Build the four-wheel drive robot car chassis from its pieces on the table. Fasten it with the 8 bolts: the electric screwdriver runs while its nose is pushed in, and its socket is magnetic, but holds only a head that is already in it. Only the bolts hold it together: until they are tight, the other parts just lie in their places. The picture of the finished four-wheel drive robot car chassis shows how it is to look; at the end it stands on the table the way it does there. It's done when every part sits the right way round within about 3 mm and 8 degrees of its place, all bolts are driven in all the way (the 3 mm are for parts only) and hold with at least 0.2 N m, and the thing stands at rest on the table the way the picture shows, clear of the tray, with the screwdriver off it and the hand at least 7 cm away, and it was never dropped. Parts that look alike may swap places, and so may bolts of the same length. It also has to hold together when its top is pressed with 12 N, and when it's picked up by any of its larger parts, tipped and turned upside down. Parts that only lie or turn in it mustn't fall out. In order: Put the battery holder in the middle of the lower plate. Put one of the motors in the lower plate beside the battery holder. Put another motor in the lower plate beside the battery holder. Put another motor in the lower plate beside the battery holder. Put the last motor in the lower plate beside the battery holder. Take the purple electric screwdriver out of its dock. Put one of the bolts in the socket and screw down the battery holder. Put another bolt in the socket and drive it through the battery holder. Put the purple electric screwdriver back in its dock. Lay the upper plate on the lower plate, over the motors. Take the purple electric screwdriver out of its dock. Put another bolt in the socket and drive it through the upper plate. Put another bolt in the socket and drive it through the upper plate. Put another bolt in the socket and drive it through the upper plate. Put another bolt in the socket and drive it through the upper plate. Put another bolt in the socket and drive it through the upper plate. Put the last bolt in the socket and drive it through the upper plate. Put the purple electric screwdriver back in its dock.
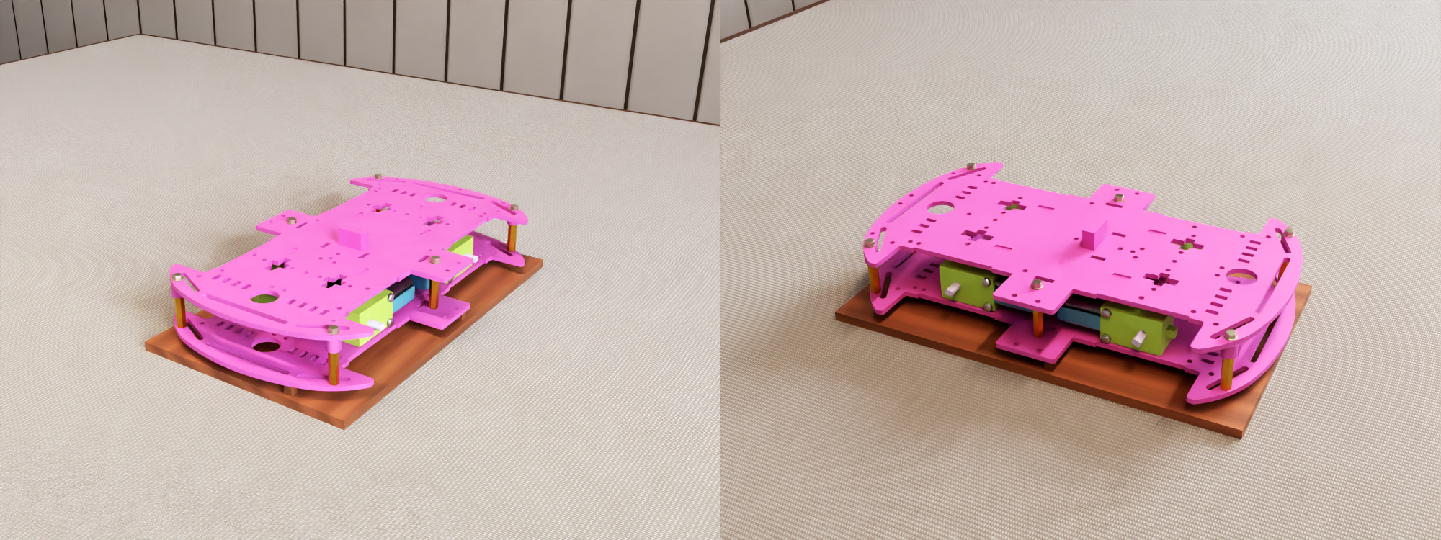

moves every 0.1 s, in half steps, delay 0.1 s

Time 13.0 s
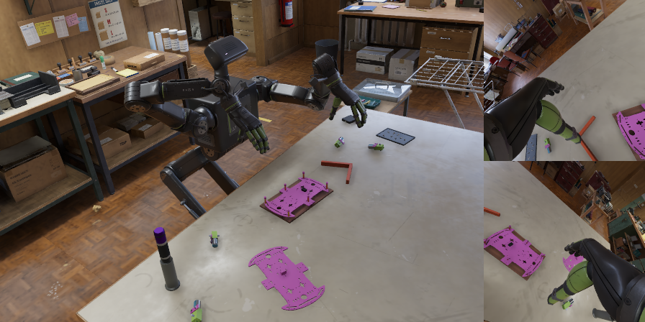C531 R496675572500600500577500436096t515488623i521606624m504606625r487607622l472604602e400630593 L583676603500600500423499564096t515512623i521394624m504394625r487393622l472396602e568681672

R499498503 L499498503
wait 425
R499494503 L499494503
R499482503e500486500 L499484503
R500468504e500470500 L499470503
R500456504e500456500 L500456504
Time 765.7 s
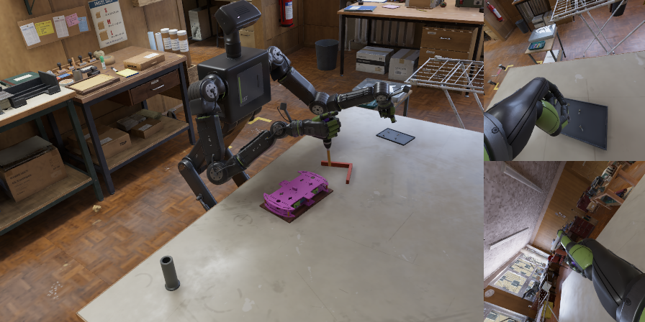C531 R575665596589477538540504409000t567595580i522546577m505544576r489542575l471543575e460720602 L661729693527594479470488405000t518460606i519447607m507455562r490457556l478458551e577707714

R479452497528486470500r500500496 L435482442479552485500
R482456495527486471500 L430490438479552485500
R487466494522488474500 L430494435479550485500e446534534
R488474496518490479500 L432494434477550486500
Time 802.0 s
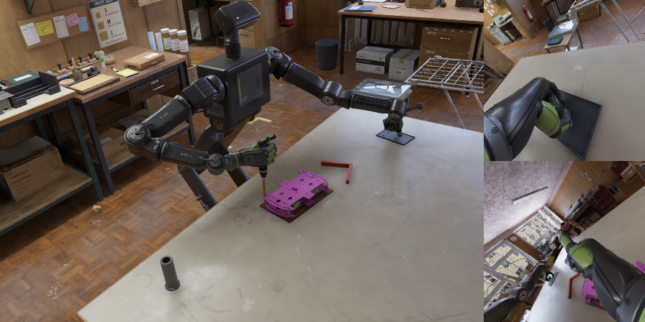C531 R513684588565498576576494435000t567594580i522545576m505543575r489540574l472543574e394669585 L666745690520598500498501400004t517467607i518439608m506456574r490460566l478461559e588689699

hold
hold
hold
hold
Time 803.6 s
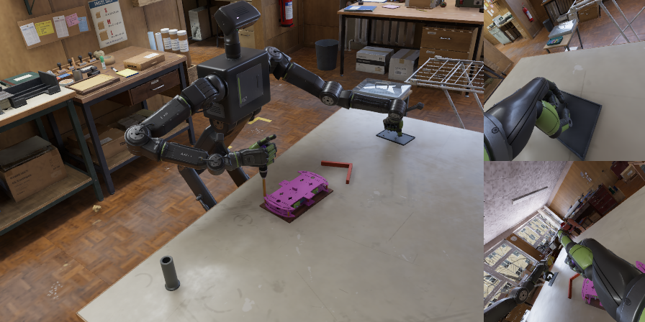C531 R513684588565498576576494435000t567594580i522545576m505543575r489540574l472543574e394669585 L666745690521598500498501400004t517467607i518439608m506456574r490460566l478461559e588689699

L498512508497500499500
L498516508
L499516506
L498516501
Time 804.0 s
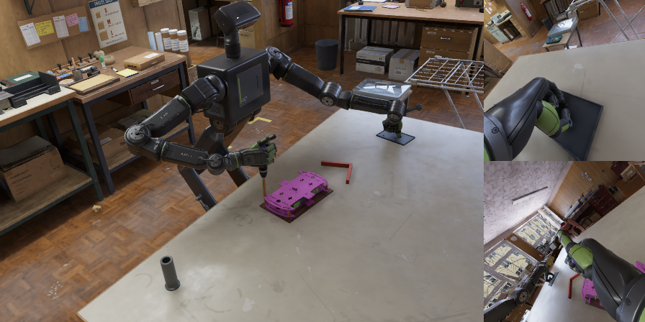C531 R513684588565498576576494435000t567594580i522545576m505543575r489540574l472543574e394669585 L666748691521598499498499400004t517467607i518439608m506456574r490460566l478461559e588690700

L498516501t500501500
hold
L498512501t500501501
Rl500499499
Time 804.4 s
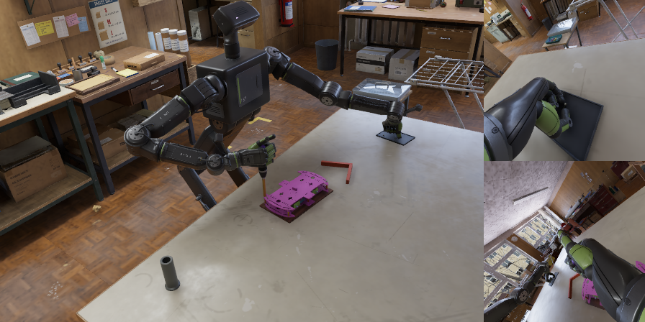C531 R513684588565498576576493435000t567594580i522545576m505543575r489540574l472543574e394669586 L666748691522598499498499400004t518467605i518439607m506456574r490460566l478461559e588689699

L498510501t500501502i499500502
hold
hold
Rl500500498
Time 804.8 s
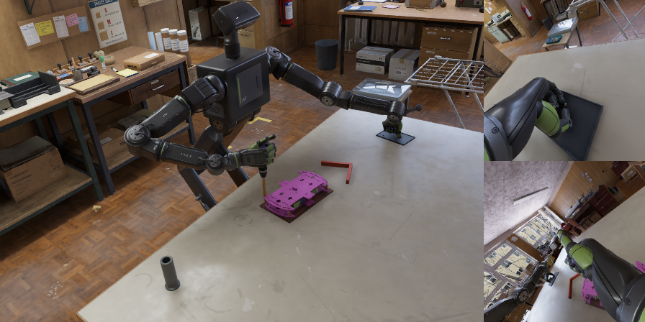C531 R513684588565498576576493435000t567594580i522545576m505543575r489540574l472542575e394669586 L666748691521598499498499400004t517467606i518439607m506456574r490460566l478461559e588690700

Lt500502502i499499502
hold
Lt500500501
Lt500498500i500502500r500500499
L498510501t501495498i501504498m500500497r500500497l501500498
Lt501494497i501506497
Li501505498m500500497r500500497l501500497
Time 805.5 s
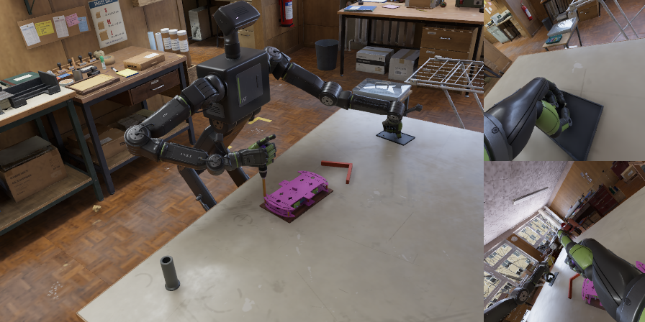C531 R513684588565498576576493435000t567594580i522545576m505543575r489540574l472542574e394669586 L666748691521598499498500400002t518465605i518441607m506456573r490460565l479461559e588690700

Lt500497500m500500497r500500497
Lm500500497r500500497l500500498
L497506499i500501501m500500497r500500497l500500498
L497508499t500498500i500502500m500500497r500500497l500500498
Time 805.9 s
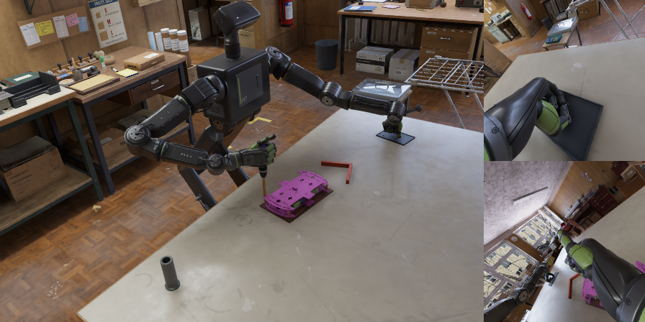C531 R513684588565498576576493435000t567594580i522545576m505543575r489540574l472542574e394669586 L666749691521598499498499400000t518460603i519445605m506456569r490460561l479460556e588690699

Lm500500497l500499498
Lt500498500i500503500m500500497r500499498l500499498
Lm500500497r500499498l500499498
Lm500499498l500499498
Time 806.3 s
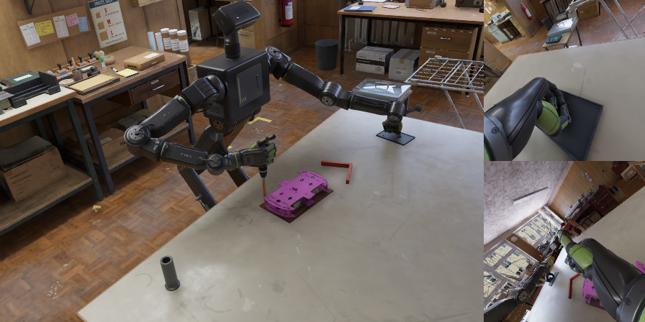C531 R513684588565498576576493435000t567594580i522545576m505543575r489540574l472542574e394669586 L666748691521598499498499400000t518460604i519446605m506456565r491460558l479460553e588690699

Lt500497500r499499499
Lm500499499r499499499
Ll500499499
Lt500497499i501503499r500498499
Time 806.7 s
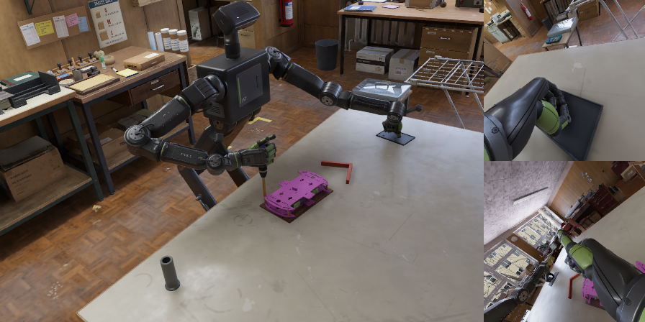C531 R513684588565498576576493435000t567594580i522545576m505543575r489540574l472542574e394669586 L666748691521598499498499400000t518459604i519446605m506455563r490459557l478459552e588690699

hold
hold
L498510501e492502488
hold
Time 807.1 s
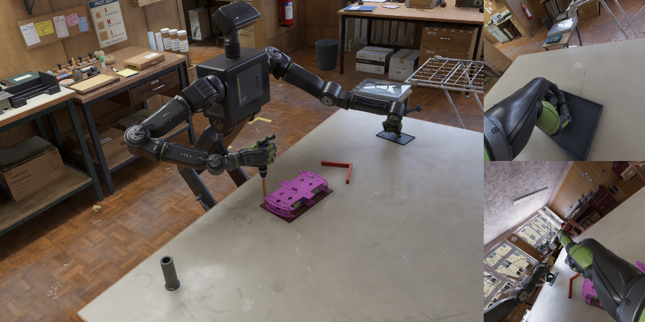C531 R513684588565498576576493435000t567594580i522545576m505543575r489540574l472542574e394669586 L666748691521598499498499400000t518459604i520446605m506455563r490457556l478458551e588690699

R499504498
R499498498 L497504499
R500494500 L497500499
R500494500 L497494499i500504499
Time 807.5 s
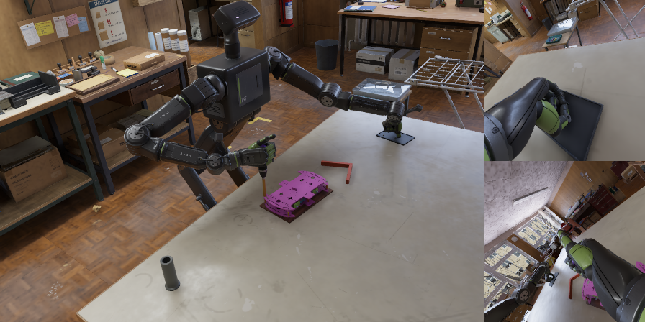C531 R513683588565498576576494435000t567594580i522545576m505543575r489540574l472542574e394669586 L666748691521598499498499400000t518459604i520446606m506455563r490457556l478458551e587690698

R500494500 L497486502
R498492501 L499484503t500496499
R498490504 L499488503
R499488503 L499490503
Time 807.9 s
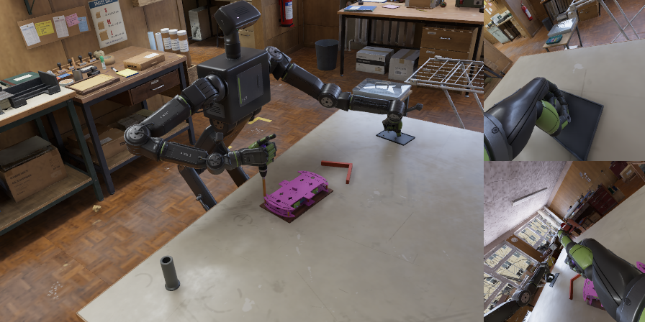C531 R513682588565496576576494435000t567595580i522545576m505543575r489540574l472542574e393668586 L666746690521598499498499400000t518459605i519446607m506455563r490457556l478458551e587691699

R499488503 L499492503i501505498
R499488503
R499488503 Lt501495498
hold
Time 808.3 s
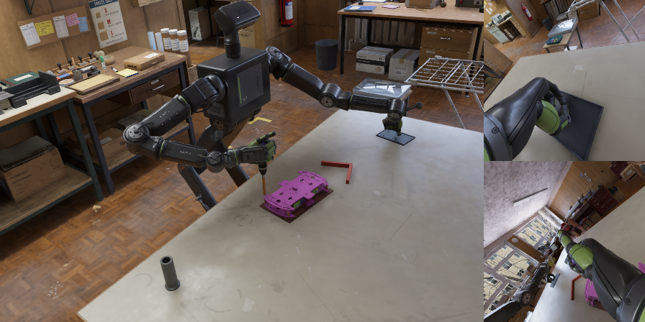C531 R513680588565496576576494435000t567595580i522545576m505543575r489540574l472542574e393668586 L666745691521598499498499400000t518459605i519447607m506455563r490457556l478458551e587691699

hold
hold
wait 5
Li501505497
hold
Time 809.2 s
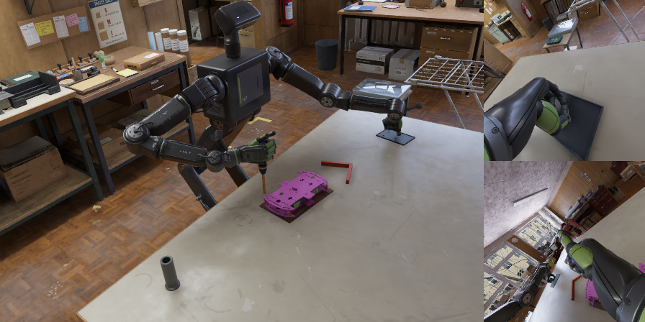C531 R513680588565496576576494435000t567595580i522545576m505543575r489540574l472542574e393667586 L666745691521598499498499400000t518459606i520446607m506455563r490457556l478458551e587691699

hold
hold
hold
hold
hold
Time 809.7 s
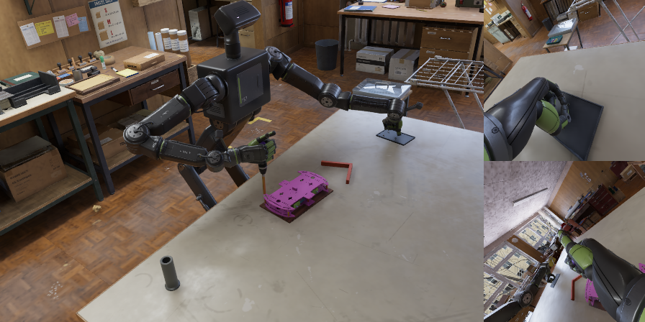C531 R513680588565496576576494435000t567595580i522545576m505543575r489540574l472542574e393667586 L666745691521598499498499400000t518459606i520447607m506455563r490457556l478458551e587691699

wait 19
Li500506496
hold
hold
hold
hold
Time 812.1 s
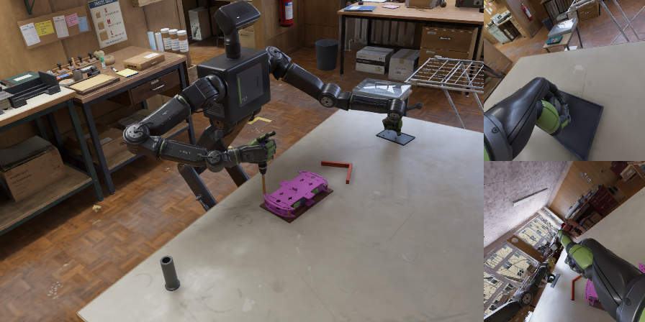C531 R513680588565496576576494435000t567595580i522545576m505543575r489540574l472542574e393667586 L666745691521598499498499400000t518459606i519447607m506455563r490457556l478458551e587691699

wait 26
R499490503 L499492503499502498500
R500480504 L498484504498508497500
R510470515502498496500 L497470507494516494500
R525464529506496491500 L499458506488524493500
